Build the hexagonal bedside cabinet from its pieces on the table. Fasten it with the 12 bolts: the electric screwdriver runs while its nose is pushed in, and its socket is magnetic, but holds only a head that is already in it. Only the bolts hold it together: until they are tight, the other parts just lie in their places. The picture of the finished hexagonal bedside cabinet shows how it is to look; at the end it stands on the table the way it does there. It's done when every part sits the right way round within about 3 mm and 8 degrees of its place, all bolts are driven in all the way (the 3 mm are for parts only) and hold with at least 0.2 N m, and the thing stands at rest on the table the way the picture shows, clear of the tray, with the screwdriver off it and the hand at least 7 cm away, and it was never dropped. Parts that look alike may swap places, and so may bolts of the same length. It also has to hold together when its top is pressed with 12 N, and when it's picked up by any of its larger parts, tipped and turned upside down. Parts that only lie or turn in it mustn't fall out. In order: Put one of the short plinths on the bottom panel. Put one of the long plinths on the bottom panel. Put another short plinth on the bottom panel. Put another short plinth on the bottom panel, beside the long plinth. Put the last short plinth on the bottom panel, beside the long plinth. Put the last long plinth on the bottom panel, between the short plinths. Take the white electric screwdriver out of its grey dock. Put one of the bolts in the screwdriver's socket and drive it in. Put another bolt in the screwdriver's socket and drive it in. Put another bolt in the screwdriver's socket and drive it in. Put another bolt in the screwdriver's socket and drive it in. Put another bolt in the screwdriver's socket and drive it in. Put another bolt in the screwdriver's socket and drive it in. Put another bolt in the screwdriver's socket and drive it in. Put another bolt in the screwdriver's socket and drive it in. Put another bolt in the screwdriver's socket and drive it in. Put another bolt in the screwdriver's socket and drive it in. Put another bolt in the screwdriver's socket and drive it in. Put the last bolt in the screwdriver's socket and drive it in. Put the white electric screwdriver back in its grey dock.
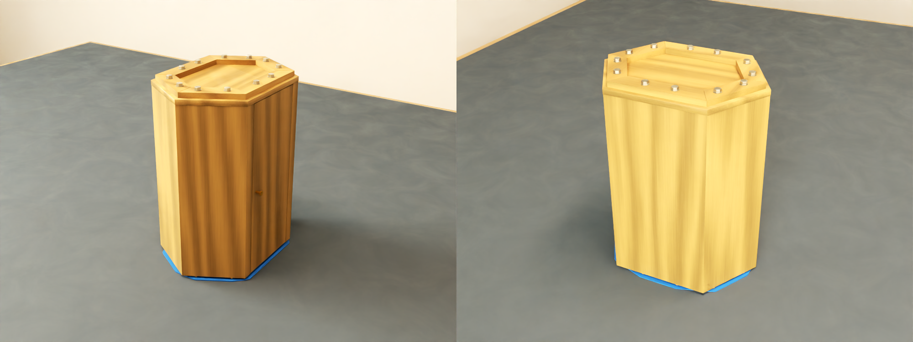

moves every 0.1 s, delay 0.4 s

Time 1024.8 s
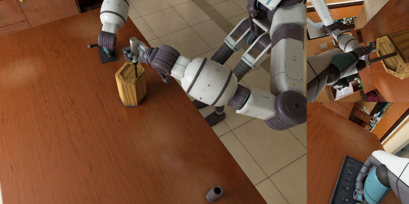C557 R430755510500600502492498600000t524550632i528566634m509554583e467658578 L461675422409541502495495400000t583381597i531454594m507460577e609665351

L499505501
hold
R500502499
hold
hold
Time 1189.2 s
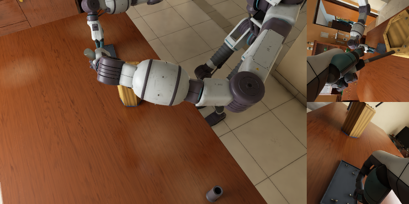C557 R418745513499600496517496401000t524550633i528566635m509556578e498711605 L431681413433573515494515401000t584382598i531457587m507460573e572656365

R510471495487490508500 L488482552498500502500
R513473492486489508500 L488486555498500503500
R514472490486489508500 L488487556499500503500
R515474490486490508500 L490491554499500503500
R514475490486490508500 L492493550499500503500
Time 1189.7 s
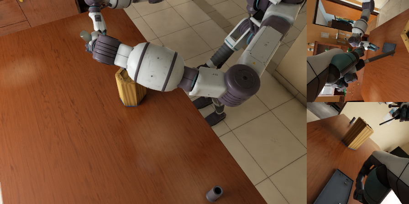C557 R420731511488597476532481407000t524550633i528566635m509556578e501712609 L426670428431571513495513401000t584382598i531457587m507460573e566650368

R515476489486490508500 L495496543
R516477488486489508500 L498502535499500502500
R516479487487489508500 L500505525
R516479486487489508500 L502507517
R517480484486490508500 L502506509
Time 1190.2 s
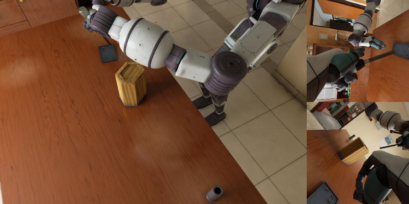C557 R427717506481585451551466421000t524550633i528566635m509556578e505717610 L420665455427568511494510401000t584382598i531457587m507460573e555644376

R516481483486490508500 L503505503
R516482481486490508500e503509481
R516483479487489508500 L501500500
R515486478487489508500
R514490476487490508500
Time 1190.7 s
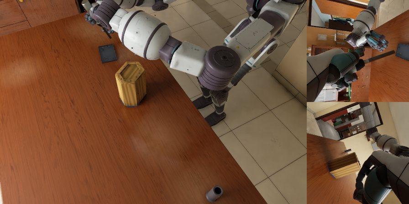C557 R435705498481568429570459442000t524550633i528566635m509556578e508723604 L419667468426566510494509401000t584382598i531457587m507460573e551643379

R511493475487491507500
R509496476489492507500
R506499480492494505500
R504500485494496504500
R502502491497497502500
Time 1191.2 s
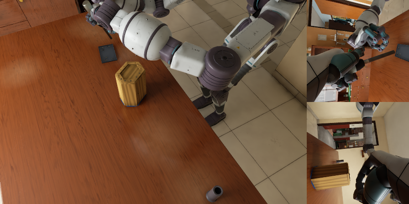C557 R443696487487546412585459466000t524550633i528566635m509556578e509728593 L420668468426566510494509401000t584382598i531457587m507460573e552643379

R500502494
R499501497
hold
hold
hold
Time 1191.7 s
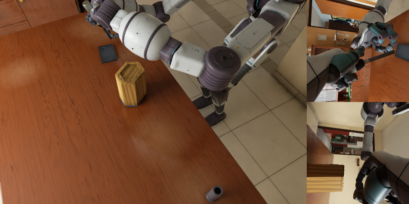C557 R447695477493533406591463480000t524550633i528566635m509556578e509732583 L420668468426566510494509401000t584382598i531457587m507460573e551643379

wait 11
Rt502504498
hold
hold
Rt501504498
hold
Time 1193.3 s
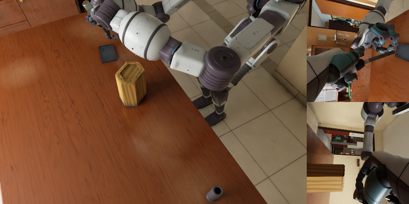C557 R446695476493533406591463480000t524550633i528566635m509556578e508731582 L420668468426566510494509401000t584382598i531457587m507460573e552643379

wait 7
R500500499500502501500
R500500498501505501500
R500500496503509501500
R500500496504512502500 L501499500500500500500
R500500495504513502500
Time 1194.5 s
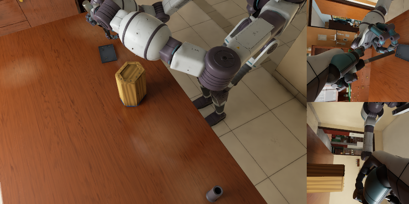C557 R446695476493533406591463480000t525550633i528566635m509556578e508731582 L420668468426566510494509401000t584382598i531457587m507460573e552643379

R500500495504513502500
R500501495503512502500
R500500496503510502500
R500499497502507501500
R500497498
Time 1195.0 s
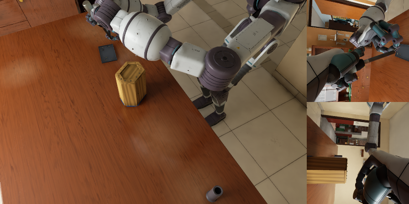C557 R445695474476538411586467462000t525550633i528566635m509556578e512733586 L420668468425566510494509401000t584382598i531457587m507460573e552643379

R500497498
R500497498
R501498499
hold
hold
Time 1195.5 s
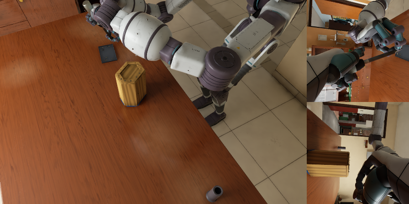C557 R445695473464541416581470450000t525550633i528566635m509556578e515735589 L420668468425566510494509401000t584382598i531457587m507460573e552643379

R500499500
R499499500
R499500499
R500500499
R501499499
R502499501
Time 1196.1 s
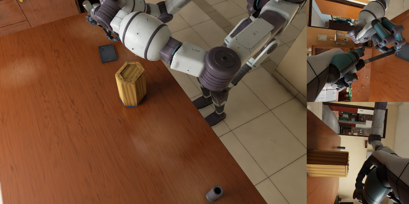C557 R445694472464541416582470450000t525550633i528566635m509556578e514734588 L420668468425566510494509401000t584382598i531457587m507460573e552643379

hold
R500500502
R498500501500502500500
R498500499501503501500
R500500497501504501500t500504498
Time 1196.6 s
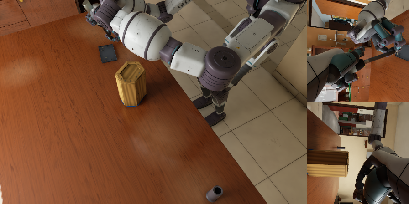C557 R445694472464541416582470450000t525550633i528566635m509556578e514734588 L420668468425566510494509401000t584382598i531457587m507460573e552643379

R502499498501504501500
R503499499501505500500
R502498501
R500498502501501500500
R499499502500498500500
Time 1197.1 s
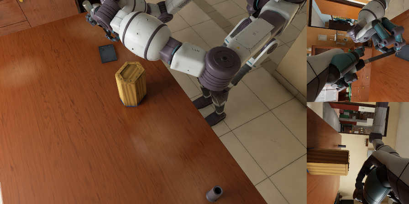C557 R444694472460541418580471447000t525550633i528566635m509556578e515735589 L420668468425566510494509401000t584382598i531457586m507460572e552643379

R498500501499495500500
R498501500498493499500t501503499i500498499m500500502
R499500499497492498500m500499503
R500500499497492498500m500499503
R500500500497492499500m500499502
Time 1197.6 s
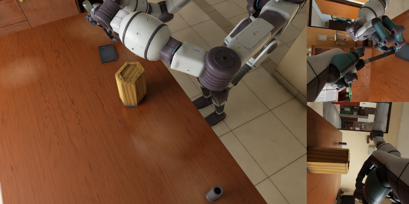C557 R445694472458542420578472444000t525550633i528566635m509556578e515735590 L420668468425566510494509401000t584382598i531457587m507460573e552643379

R500499501498494499500
R500499501499496500500m500500501
R500500500t500504498i500497498m500501500
Ri500496498m500501498
R500501500m500501497
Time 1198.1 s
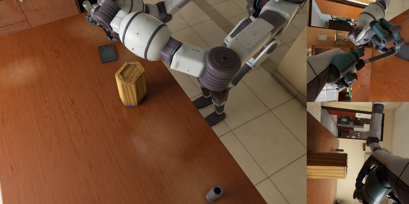C557 R445694472470539413584468456000t525550633i528566635m509555582e513734586 L420668468425566510494509401000t584382598i531457587m507460573e552643379

R500501500t501504498
hold
R501502500m500500499
hold
hold
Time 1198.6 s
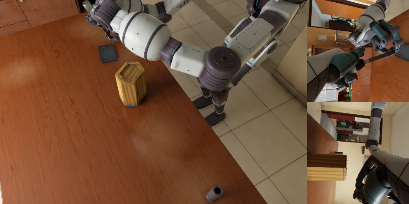C557 R445694472473538412586468460000t524551633i528566635m509556580e512733585 L420668468425566510494509401000t584382598i531457587m507460573e552643379

hold
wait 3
Rt500502499i500498499m500500501
Rm500499502
Rm500499503
hold
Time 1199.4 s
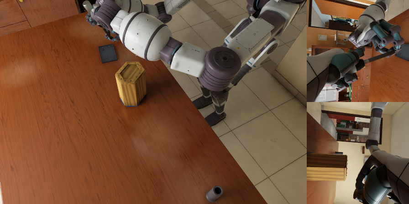C557 R445694472473538412586468460000t524551633i528566635m509556579e512734585 L420668468425566510494509401000t584382598i531457587m507460573e552643379

Rt501503499i501497499m500500502
hold
hold
hold
hold
Rt500503498
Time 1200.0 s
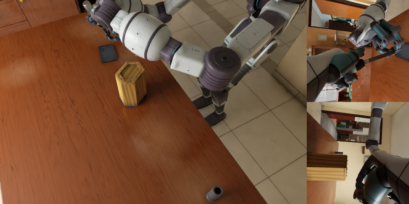C557 R445694472473538412586468460000t524551633i528566635m509555582e512734585 L420668468425566510494509401000t584382598i531457586m507460573e552643379

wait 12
Ri500497498
hold
hold
hold
hold
hold
R500500500t500502499i500498499
Rt500501500i500499500
Rt500499500i500501500
hold
Rt500498500i500502500
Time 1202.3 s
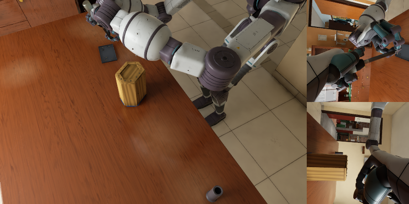C557 R445694472473538412586468460000t524551633i528565635m509555583e512734585 L420668468425566510494509401000t584382598i531457586m507460572e552643379

Rt500498500
Rt500495500i499505500
Rt500495500i499506500m500499505
Rt500496500m500500507
Rm500500507
